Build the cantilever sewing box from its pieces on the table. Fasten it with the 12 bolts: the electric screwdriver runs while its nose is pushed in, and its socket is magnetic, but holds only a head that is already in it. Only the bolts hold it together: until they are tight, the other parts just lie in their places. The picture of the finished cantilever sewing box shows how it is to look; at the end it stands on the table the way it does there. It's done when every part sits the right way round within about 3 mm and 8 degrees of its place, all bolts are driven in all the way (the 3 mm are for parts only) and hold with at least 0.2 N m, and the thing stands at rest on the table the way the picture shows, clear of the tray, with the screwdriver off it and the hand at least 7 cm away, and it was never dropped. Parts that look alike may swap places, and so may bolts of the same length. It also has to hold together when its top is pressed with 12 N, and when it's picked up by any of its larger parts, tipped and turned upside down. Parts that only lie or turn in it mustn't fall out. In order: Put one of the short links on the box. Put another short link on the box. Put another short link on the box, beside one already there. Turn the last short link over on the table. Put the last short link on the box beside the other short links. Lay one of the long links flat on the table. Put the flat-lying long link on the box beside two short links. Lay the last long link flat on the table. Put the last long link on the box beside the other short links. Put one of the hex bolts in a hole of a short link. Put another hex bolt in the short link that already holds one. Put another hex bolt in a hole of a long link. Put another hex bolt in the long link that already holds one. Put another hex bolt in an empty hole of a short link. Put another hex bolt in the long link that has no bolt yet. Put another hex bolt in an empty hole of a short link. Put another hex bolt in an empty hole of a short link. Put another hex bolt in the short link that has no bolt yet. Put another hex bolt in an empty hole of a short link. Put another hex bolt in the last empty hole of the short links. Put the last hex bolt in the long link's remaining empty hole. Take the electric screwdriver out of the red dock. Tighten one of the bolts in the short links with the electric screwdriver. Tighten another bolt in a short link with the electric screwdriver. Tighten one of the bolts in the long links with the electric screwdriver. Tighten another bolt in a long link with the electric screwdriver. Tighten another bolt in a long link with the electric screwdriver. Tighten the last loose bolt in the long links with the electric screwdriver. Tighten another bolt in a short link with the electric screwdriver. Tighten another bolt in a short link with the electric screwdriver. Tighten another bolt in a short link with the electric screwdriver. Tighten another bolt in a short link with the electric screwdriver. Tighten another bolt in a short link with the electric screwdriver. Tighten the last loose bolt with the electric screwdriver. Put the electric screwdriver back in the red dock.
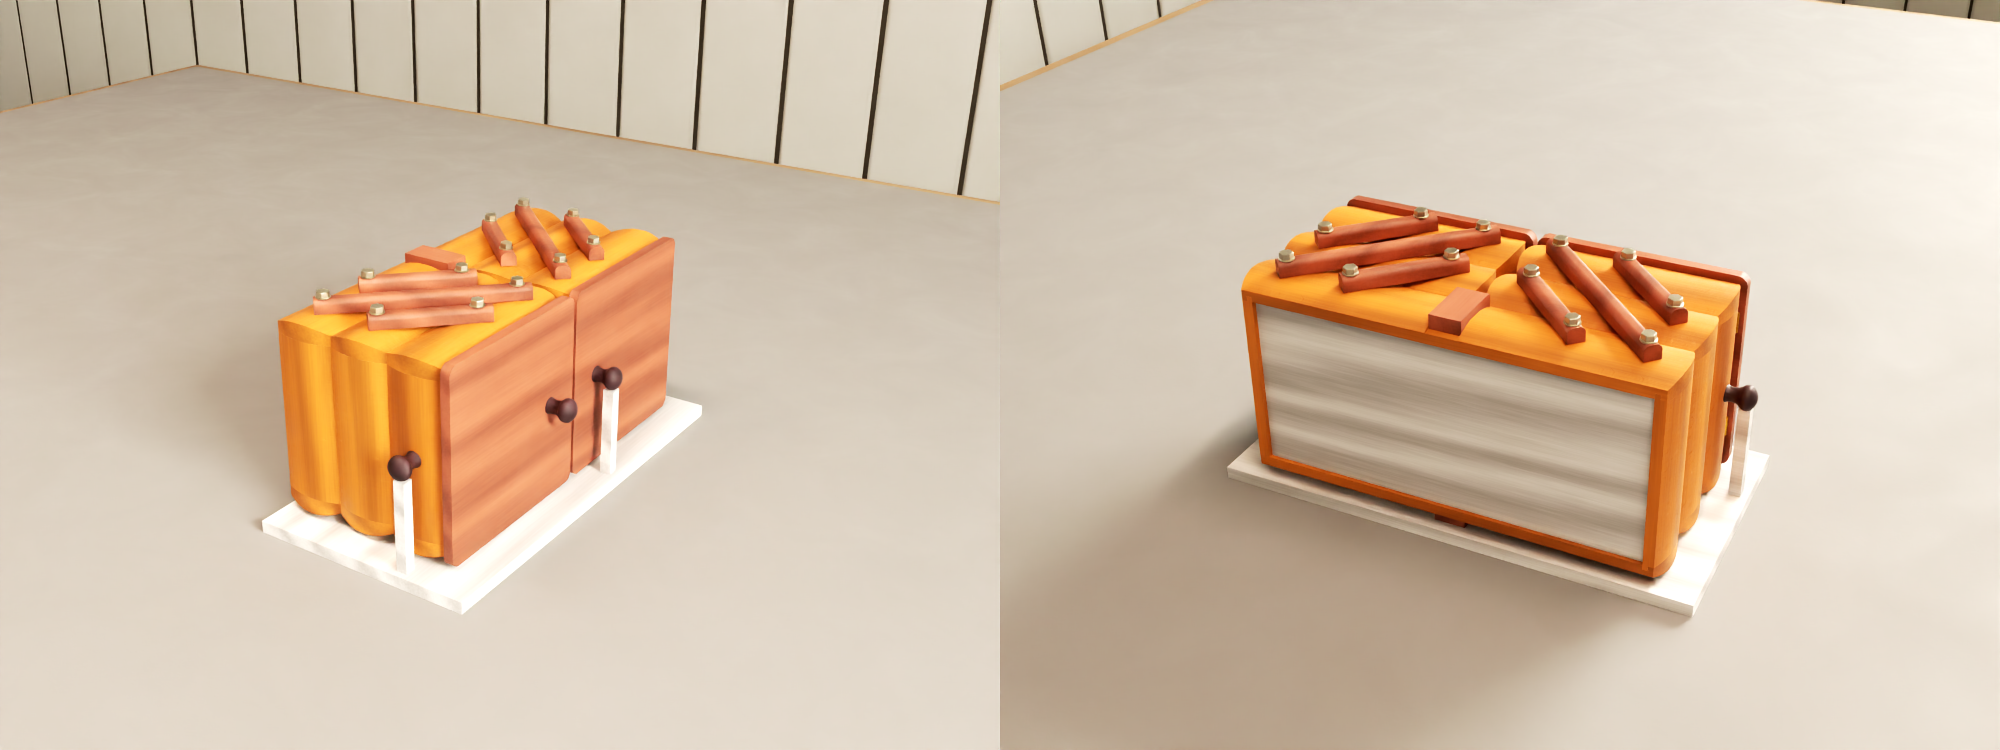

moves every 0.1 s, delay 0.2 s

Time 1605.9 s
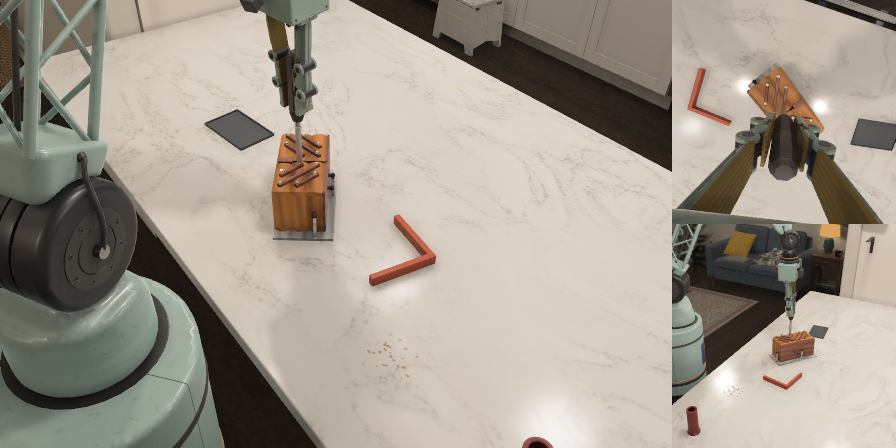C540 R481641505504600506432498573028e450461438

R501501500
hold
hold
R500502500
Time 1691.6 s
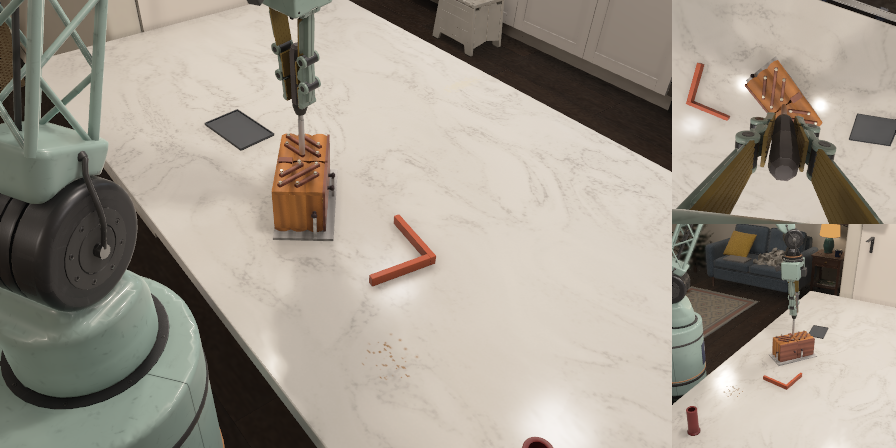C540 R482639508504600507432498573028e450461439

R499501496
hold
R500501500499500500500
R500501500499501500500
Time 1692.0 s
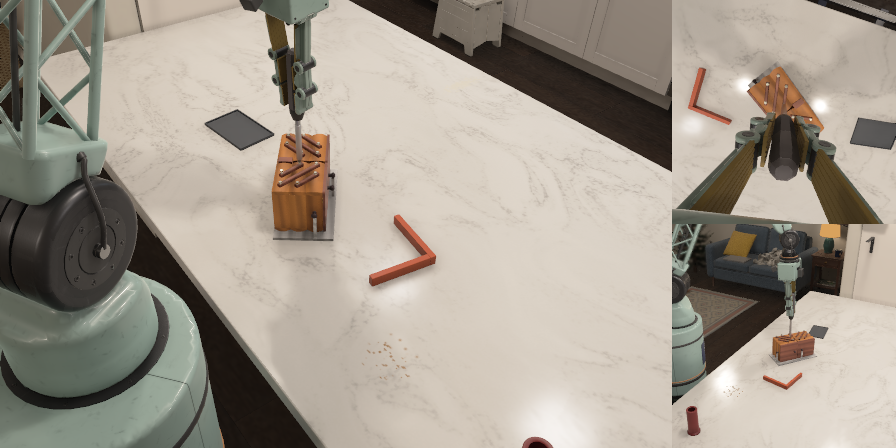C540 R481640505505600507431498573028e450460437

R500502500500505500500
R500501500500512500500
R500501500500523500500
R500501501500531500500
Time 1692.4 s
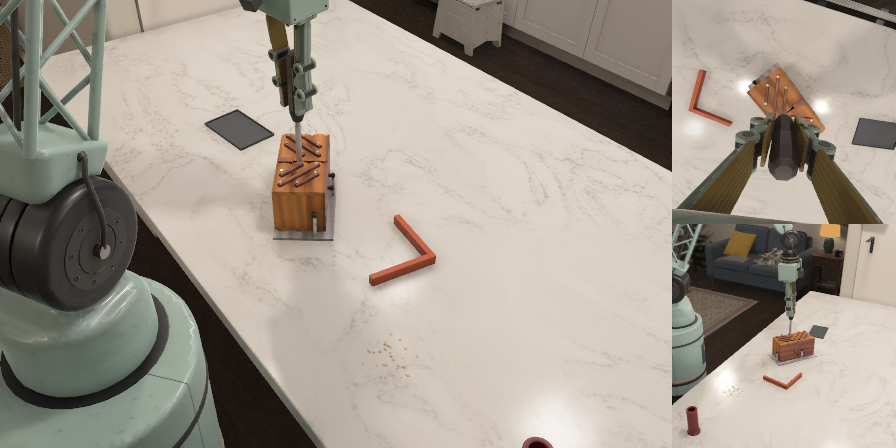C540 R481641505505600506436498577028e450461438

R500501502500535500500
R500501502500536500500
R500500501500537500500
R500500500500537500500
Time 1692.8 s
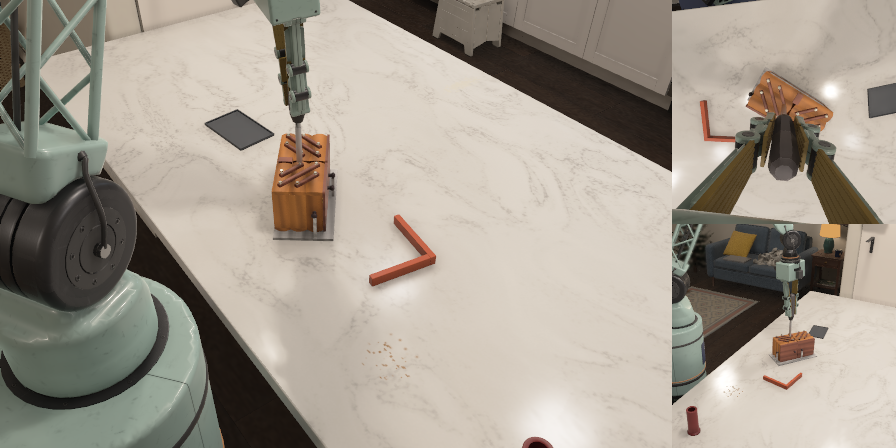C540 R481641505507600503477498597028e449462440

R500500501500537500500
R500500501500539500500
R500500501500540500500
R500500500500534500500
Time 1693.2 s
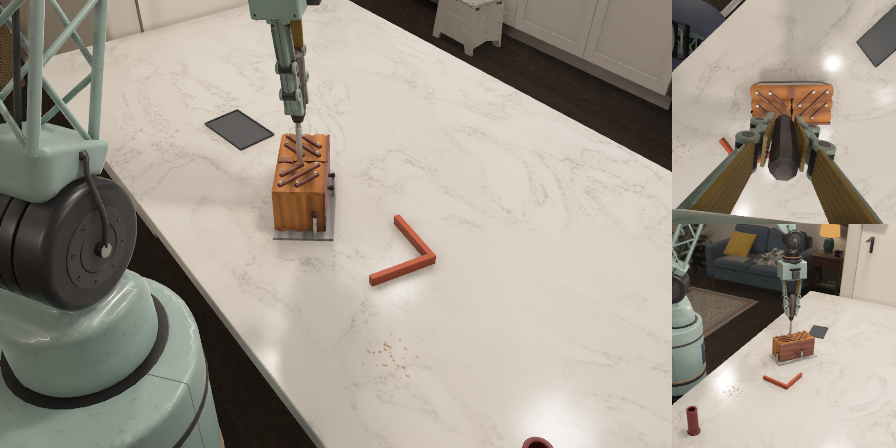C540 R481641505507600500525498597028e449462442

R500500500500527500500
R500500500500516500500
hold
hold
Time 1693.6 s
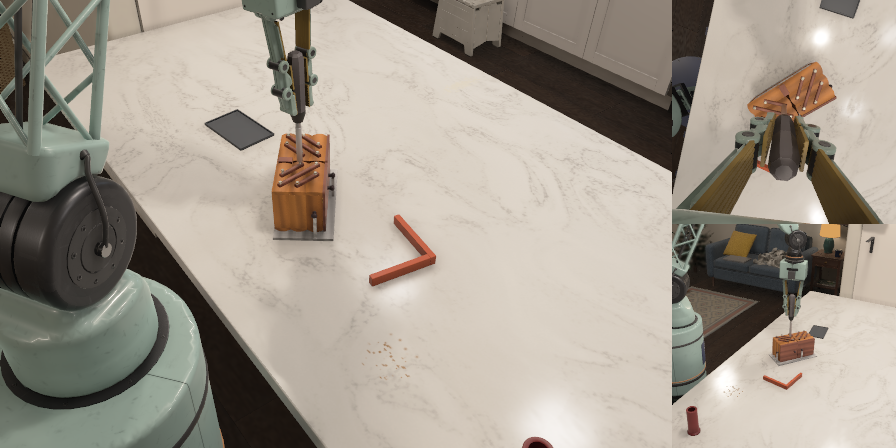C540 R481641505506600496572498570028e450463444

hold
hold
hold
hold
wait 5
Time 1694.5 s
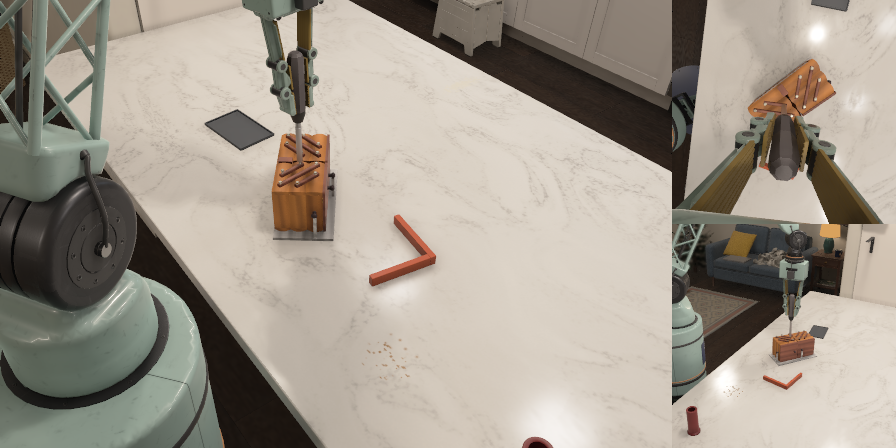C540 R481641505506600496573498569028e450463444

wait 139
R500501500
hold
hold
R500502500
R500503500
R500504500
R500504500
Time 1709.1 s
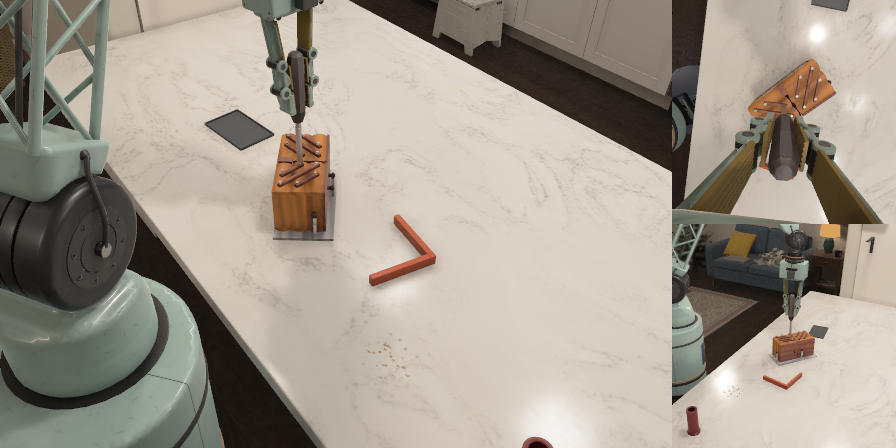C540 R481641505506600496573498569028e450463444

R500504500
hold
R500504499
hold
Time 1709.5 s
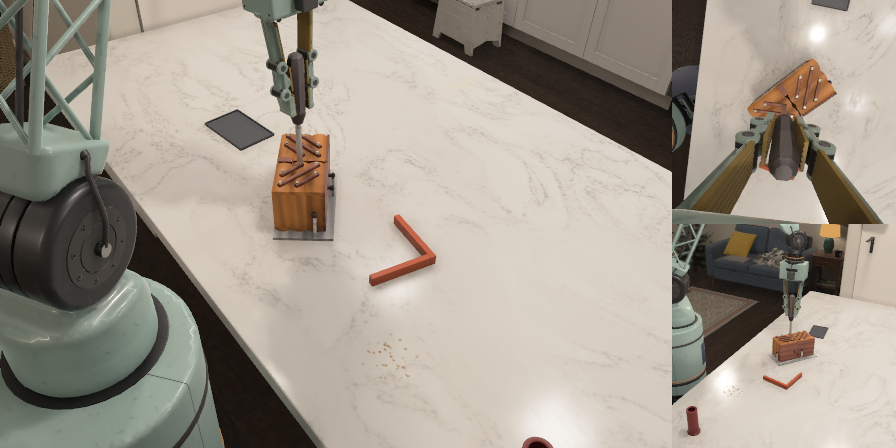C540 R481642505506600496573498569028e450464444

hold
R500504500
hold
hold
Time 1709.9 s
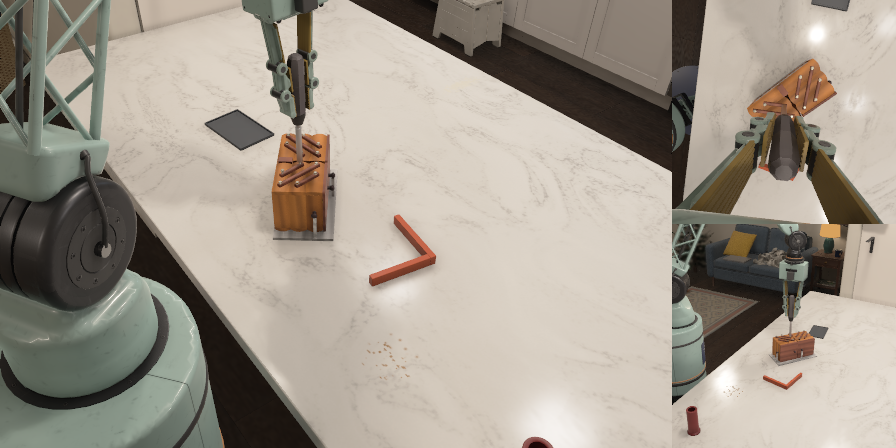C540 R481642505506600497573498569028e450463444

hold
hold
hold
hold
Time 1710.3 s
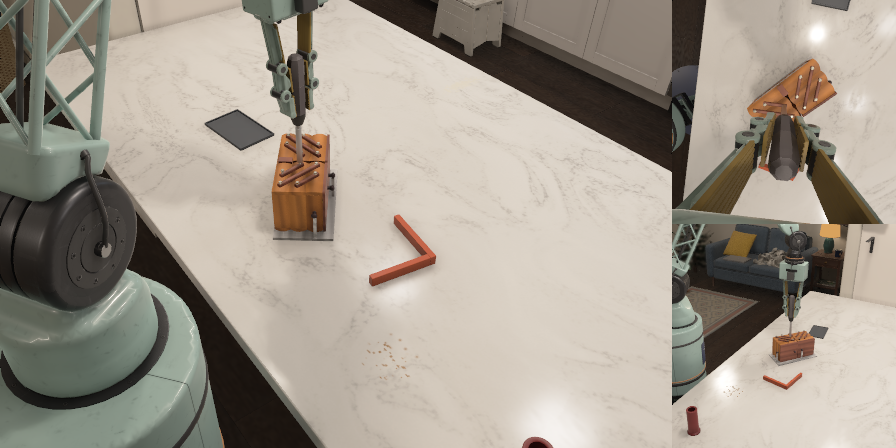C540 R481643505506600496572498569028e450464445

hold
hold
hold
hold
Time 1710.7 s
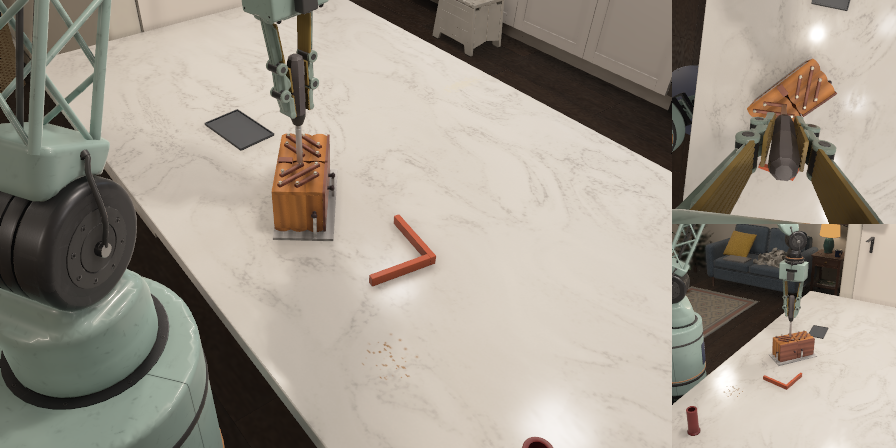C540 R481643505506600496573498569028e450464445

hold
hold
hold
hold
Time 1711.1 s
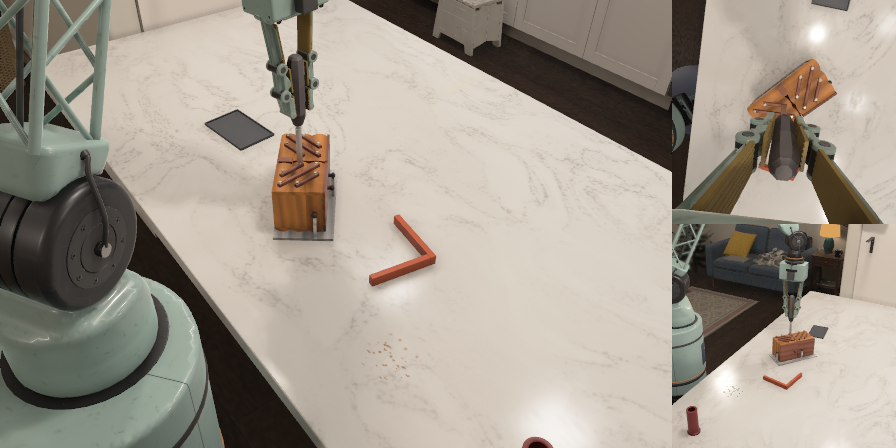C540 R481643505506600496573498569028e450464445

hold
hold
hold
hold
